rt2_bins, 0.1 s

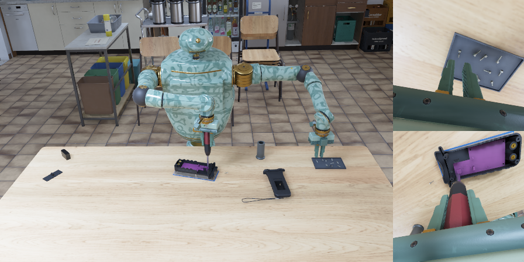R 409 59 165, -1 0 -100, -26 -96 0, 30. L 337 609 51, 0 0 -100, -11 99 0, 15. Base. Camera 1936 128 1078, -87 -7 -48, -6 100 -4

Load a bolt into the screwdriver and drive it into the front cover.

0 128 128 128 128 128 128 255 128 128 128 128 128 128 221 128 128 128
